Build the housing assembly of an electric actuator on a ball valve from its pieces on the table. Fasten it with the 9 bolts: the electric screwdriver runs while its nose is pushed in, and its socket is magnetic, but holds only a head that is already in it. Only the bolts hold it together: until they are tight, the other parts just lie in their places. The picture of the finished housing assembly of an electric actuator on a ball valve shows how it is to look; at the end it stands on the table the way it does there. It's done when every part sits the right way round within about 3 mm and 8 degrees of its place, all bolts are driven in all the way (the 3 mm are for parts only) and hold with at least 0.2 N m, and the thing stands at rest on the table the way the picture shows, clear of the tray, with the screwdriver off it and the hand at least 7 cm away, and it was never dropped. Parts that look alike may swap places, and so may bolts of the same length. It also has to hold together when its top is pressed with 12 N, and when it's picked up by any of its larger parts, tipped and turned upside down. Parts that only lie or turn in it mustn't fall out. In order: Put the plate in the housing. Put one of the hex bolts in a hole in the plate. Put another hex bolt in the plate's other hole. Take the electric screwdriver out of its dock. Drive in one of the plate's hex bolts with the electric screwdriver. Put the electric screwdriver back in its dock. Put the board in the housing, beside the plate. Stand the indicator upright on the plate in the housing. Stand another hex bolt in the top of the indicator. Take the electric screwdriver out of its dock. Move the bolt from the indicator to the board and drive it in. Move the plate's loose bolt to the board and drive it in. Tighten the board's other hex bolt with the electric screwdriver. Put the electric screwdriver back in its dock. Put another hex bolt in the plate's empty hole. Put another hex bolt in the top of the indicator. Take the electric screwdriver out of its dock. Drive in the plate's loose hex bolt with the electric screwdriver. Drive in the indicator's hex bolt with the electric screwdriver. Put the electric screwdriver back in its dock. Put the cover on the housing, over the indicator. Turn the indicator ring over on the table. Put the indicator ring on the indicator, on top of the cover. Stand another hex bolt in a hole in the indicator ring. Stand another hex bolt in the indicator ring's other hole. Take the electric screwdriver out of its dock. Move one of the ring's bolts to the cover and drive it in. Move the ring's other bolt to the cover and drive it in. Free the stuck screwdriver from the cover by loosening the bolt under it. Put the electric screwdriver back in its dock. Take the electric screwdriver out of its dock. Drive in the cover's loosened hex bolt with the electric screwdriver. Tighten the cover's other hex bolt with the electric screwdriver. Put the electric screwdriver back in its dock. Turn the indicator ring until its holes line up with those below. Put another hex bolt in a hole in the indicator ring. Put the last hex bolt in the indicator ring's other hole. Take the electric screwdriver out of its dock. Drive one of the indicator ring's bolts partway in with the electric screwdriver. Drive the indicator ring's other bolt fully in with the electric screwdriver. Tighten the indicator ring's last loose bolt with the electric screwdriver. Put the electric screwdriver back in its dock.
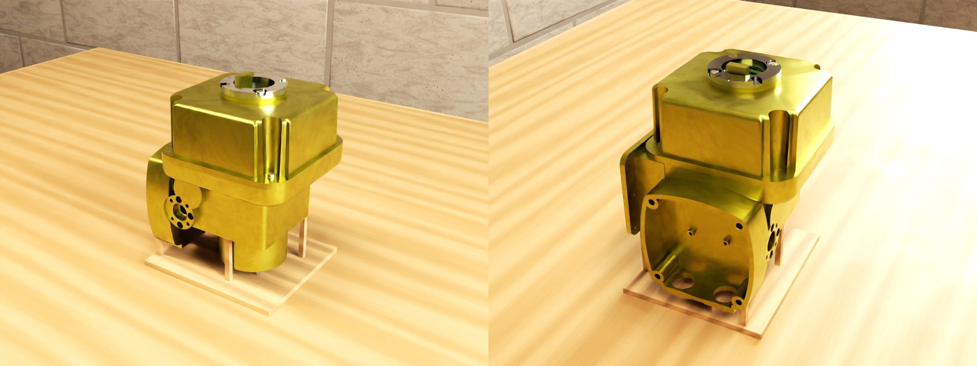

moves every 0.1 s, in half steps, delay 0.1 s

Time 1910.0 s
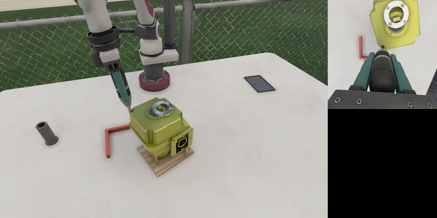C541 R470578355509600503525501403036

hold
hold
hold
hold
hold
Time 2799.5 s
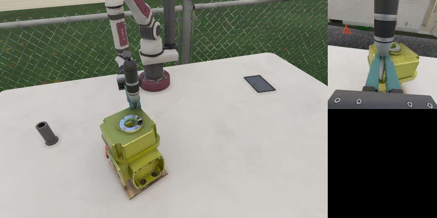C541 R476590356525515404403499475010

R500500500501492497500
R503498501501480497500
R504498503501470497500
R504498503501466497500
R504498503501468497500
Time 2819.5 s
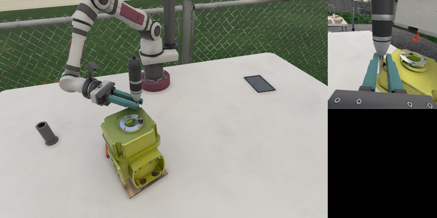C541 R479589359590515459459500409017

R499500494500534500500
R500500496500534500500
R498500496500534500500
R496500497500534500500
R497500495502534499500
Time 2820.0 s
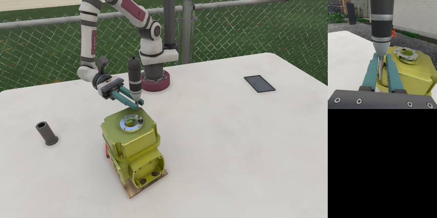C541 R478589358573514433432500427016

R498498496502534499500
R498498496500534500500
R496500497500536500500
R495502496500536500500
R495500496500534500500
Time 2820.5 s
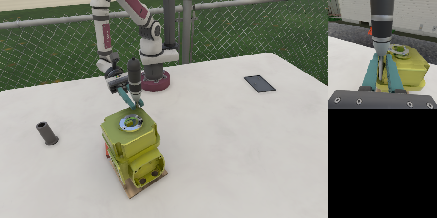C541 R477589357547515413412501452017

R496500497501528502500
hold
R498500501500504500500
hold
R500500500500500500483
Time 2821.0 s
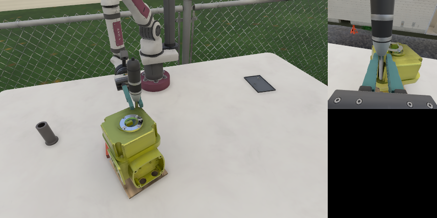C541 R477590357533515407406500467017

hold
hold
hold
hold
hold
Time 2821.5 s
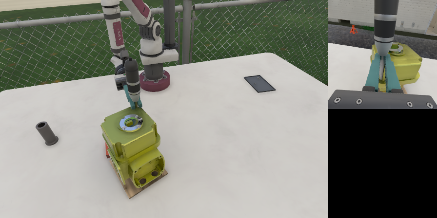C541 R477590357533515407406499467010

hold
hold
R500500500500494496500
R503500501501482497500
R503498501501474497500
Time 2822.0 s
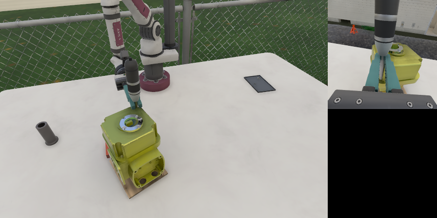C541 R477590357536515408407499463010

R504500503501472497500
R504498503501470497500
R504500503501470497500
R504500503501470497500
R504500503501470497500
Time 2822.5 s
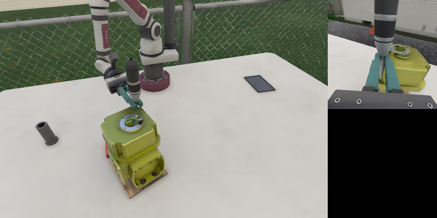C541 R478590358560515421420499439010

R504498503501470497500
R504498503502472499500
R502498504502472499500
R502498504501472497500
R502498504501470497500
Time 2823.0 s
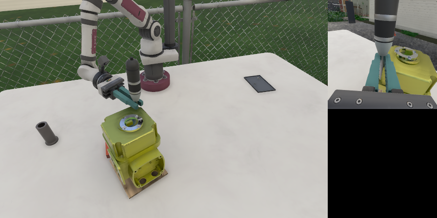C541 R479590359579516441441499419010

R504498503501470497500
R502498504501470497500
R502500504502472499500
R502500504504470498500
R502498504504470498500
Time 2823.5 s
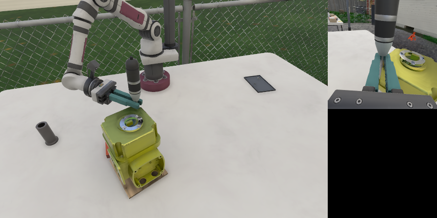C541 R479589360593516466466499406010

R502498504501478497500
hold
R502498499502498499500
hold
hold
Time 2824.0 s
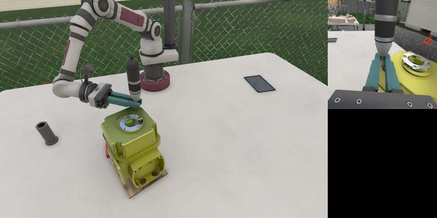C541 R479589360596516479479499402009

hold
hold
R501500502
hold
hold
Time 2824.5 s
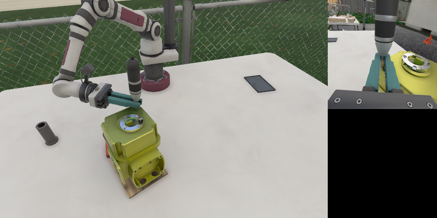C541 R479589360596516478478499402009

R500500500504500498515
R500500500502500499507
hold
R500500500502500499500
R500500500
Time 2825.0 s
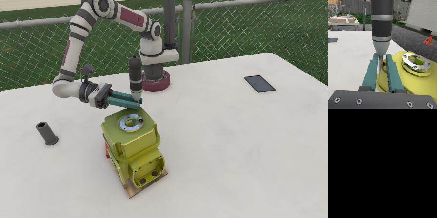C541 R479589360597515479479500402016

R502500499500508500500
R501500497500522500500
R500500496500532500500
R500500496500536500500
R497500495500536500500
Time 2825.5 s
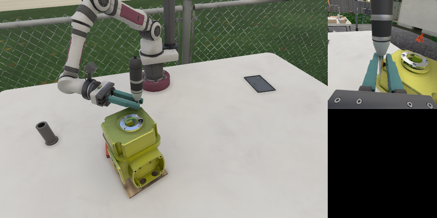C541 R479589359592515463463500407016

R497500495500534500500
R498500496500534500500
R498500496500534500500
R496500497500534500500
R496500497500534500500
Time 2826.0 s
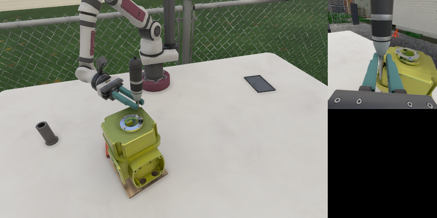C541 R479589358575515436435500424017

R498500496500534500500
R497500495500534500500
R495500496500534500500
R496500497500534500500
R496500497500534500500
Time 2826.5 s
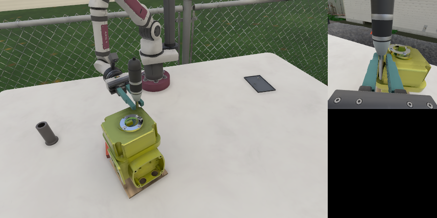C541 R477590358551515415415500448017

R496498497502534499500
R496498497500526500500
R497500499
R497500499500502500500
R499500498500500500483
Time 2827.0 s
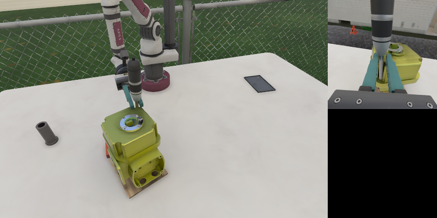C541 R477590357533515407406500467017

hold
hold
hold
hold
hold
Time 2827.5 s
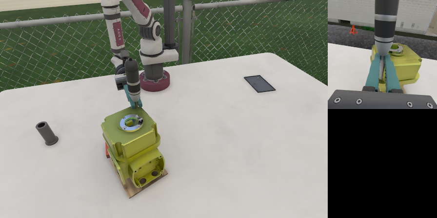C541 R477589357532515407406499467010

hold
R500500500503492496500
R502500499503480496500
R503500501501472497500
R503500501499472498500
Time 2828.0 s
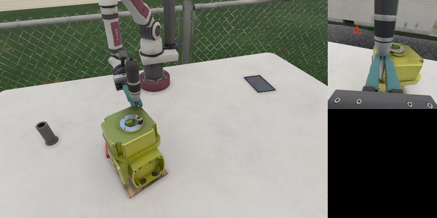C541 R477590357542515411410500457010

R504500500501472497500
R503500501502470499500
R503500501501470497500
R503500501501470497500
R503500501502472499500
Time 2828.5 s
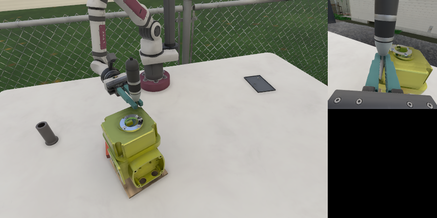C541 R478590358565515426425499434010

R504500503501472497500
R504500503501472497500
R504500503501470497500
R504500503502470499500
R504498503502470499500
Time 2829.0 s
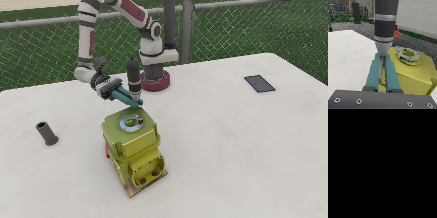C541 R479590359583515446446499416010

R502500504503470496500
R502500504503470496500
R502500504502470499500
R504500503502470499500
R504500503502478499500
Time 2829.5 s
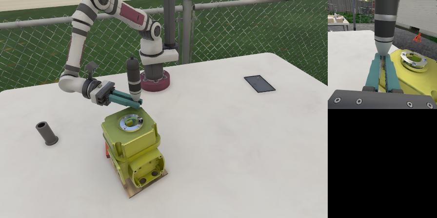C541 R479589360595516472472499404010

R503500501
hold
hold
hold
hold
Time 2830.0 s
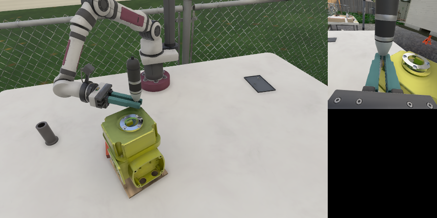C541 R479590360596516478478498402010

R503500501504500498500
hold
hold
hold
R500500500502500499514
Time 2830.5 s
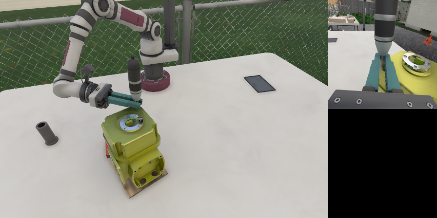C541 R479589360596515478478499402010

R500500500504500498507
hold
hold
R502500499500504500500
R501500497500516500500
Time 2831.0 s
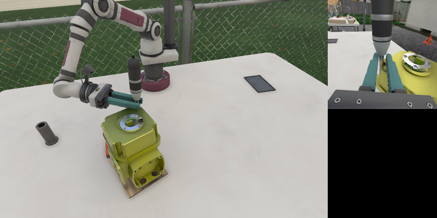C541 R480589360597515478478500402017

R500500496500530500500
R500500496500536500500
R498498496500536500500
R498500496500534500500
R498500496501534502500
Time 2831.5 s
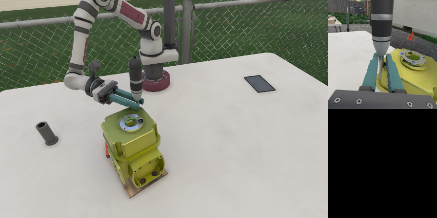C541 R479589359587514453452500412017

R497500495501534502500
R497500495500534500500
R497500495500534500500
R498500496500534500500
R498498496500534500500
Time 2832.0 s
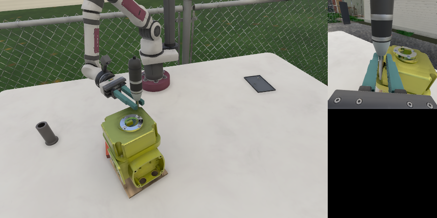C541 R478590358568515428427500431017

R498498496500534500500
R495500496502534499500
R495502496502534499500
R495500496500534500500
R496500497500530500500
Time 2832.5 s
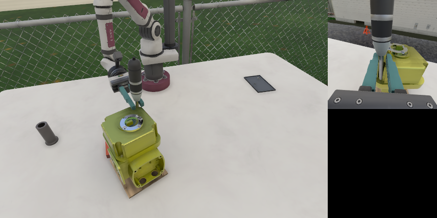C541 R477590357542515411410500457017

R497500499500518500500
hold
hold
R500500500500500500483
hold
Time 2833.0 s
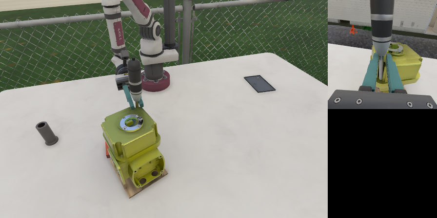C541 R477590357532515407405500468017

hold
hold
hold
hold
R500498500500496496500
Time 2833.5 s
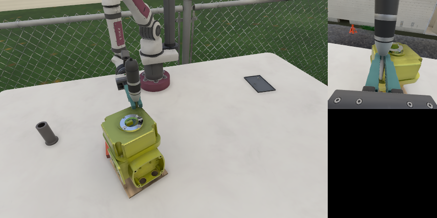C541 R477590357532516406405499468010

R503498501500484496500
R504498500501474497500
R503498501499472498500
R504498503499472498500
R504498503501470497500
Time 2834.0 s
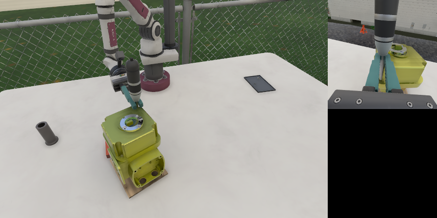C541 R478590357548515414413499451010

R501498502501470497500
R501498502501470497500
R502498504501470497500
R502500504501470497500
R503500501501472497500
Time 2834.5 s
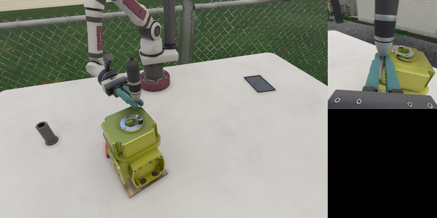C541 R479589358571515432431499428010

R503500501501472497500
R504500503502472499500
R502500504501470497500
R502500504501470497500
R502500504502472499500
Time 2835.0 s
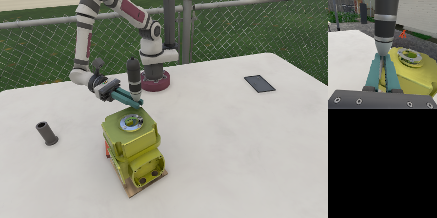C541 R479589359588515454454499411010

R505500504502472499500
R503500505502470499500
R502500504502474499500
R502500504503484496500
R503500501
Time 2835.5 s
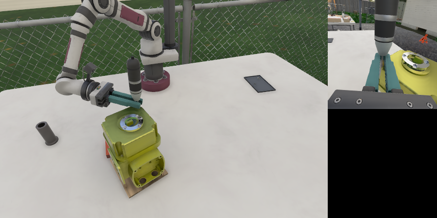C541 R480589360596516478477499403010

R503500501502500499500
hold
hold
hold
hold
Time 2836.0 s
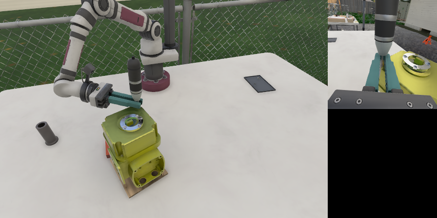C541 R480589360596516478478499402010

hold
hold
R501500502504500498515
R501500502504500498507
hold
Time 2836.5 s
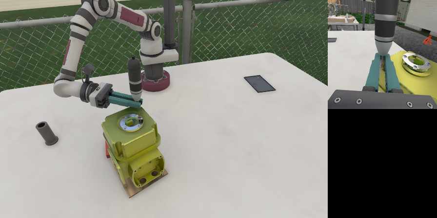C541 R480590360596515478478499403011

hold
hold
R501500497500510500500
R500498496500526500500
R497500495500536500500
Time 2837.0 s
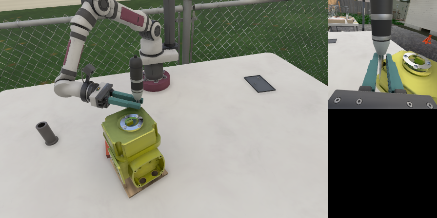C541 R480590360595515473473500404016

R497500495500538500500
R497500495500538500500
R500498496500538500500
R500498496500538500500
R497500495500538500500
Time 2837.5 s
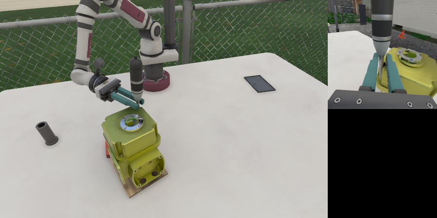C541 R479589359580515442441500419017

R497500495500538500500
R497500495500538500500
R498500496500536500500
R496500497500536500500
R495500496500538500500
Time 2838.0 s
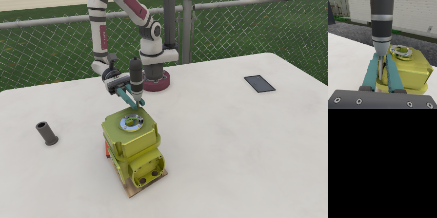C541 R478589358556515418417500444017

R495500496502538499500
R496500497500530500500
hold
R498500501
R497500499500500500483
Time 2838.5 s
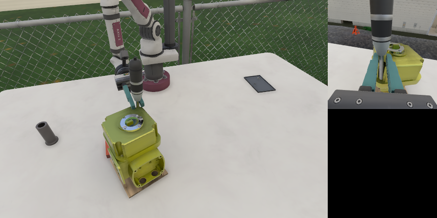C541 R478590357535515407406500465017

hold
hold
hold
hold
hold
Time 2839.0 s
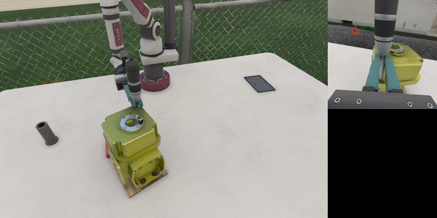C541 R477590357535515407406499465010

hold
R502498499503492496500
R503498501501482497500
R503498501501474497500
R503498501501472497500
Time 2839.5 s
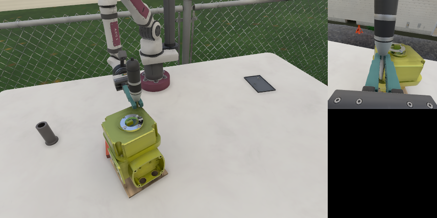C541 R478590358543515411410499456010

R503498501501472497500
R504500503501472497500
R504500503501472497500
R504500503501472497500
R504500503501472497500
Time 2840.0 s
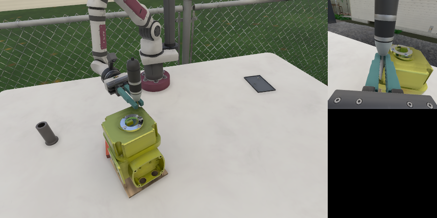C541 R479589358566515426425499433010

R504500503501472497500
R504498503501470497500
R504498503501472497500
R504498503501472497500
R504500503502472499500
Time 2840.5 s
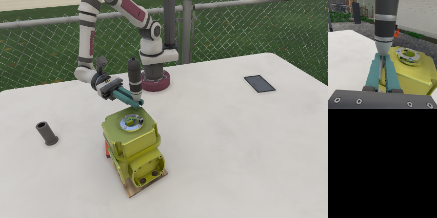C541 R479589359583515446446499416010

R504500503502472499500
R502500504502472499500
R502500504501472497500
R503500505501472497500
R504500503502480499500
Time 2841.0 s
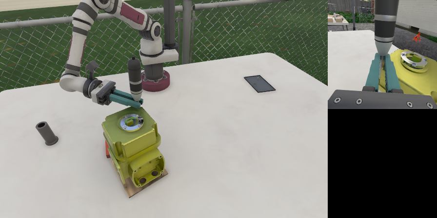C541 R480589360594515471470499404009

R504500503
hold
hold
hold
hold
